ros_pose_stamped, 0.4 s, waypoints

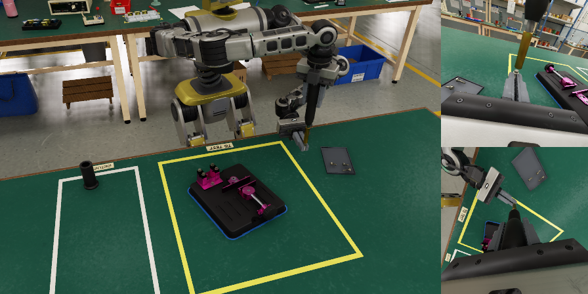R 463 87 270, 0 0 -100, 82 58 0, 34. L 454 91 93, 96 -25 -15, -25 -97 -1, 4. Base. Camera 1231 -603 841, -72 36 -60, 45 89 0
right_pose: {position: {x: 0.4628, y: 0.0873, z: 0.2697}, orientation: {x: 0.461, y: 0.888, z: -0.001, w: 0.001}}
right_gripper: {position: 0.0343}
left_pose: {position: {x: 0.4542, y: 0.0911, z: 0.0931}, orientation: {x: 0.751, y: -0.099, z: 0.648, w: 0.080}}
left_gripper: {position: 0.0036}
base: {forward: 0.0000, left: 0.0000, turn_left: 0.000}

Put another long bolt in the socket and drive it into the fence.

right_pose: {position: {x: 0.4621, y: 0.0893, z: 0.2617}, orientation: {x: 0.460, y: 0.888, z: -0.002, w: 0.001}}
right_gripper: {position: 0.0243}
left_pose: {position: {x: 0.4541, y: 0.0911, z: 0.0933}, orientation: {x: 0.751, y: -0.098, z: 0.648, w: 0.079}}
left_gripper: {position: 0.0004}
base: {forward: 0.0000, left: 0.0001, turn_left: 0.000}
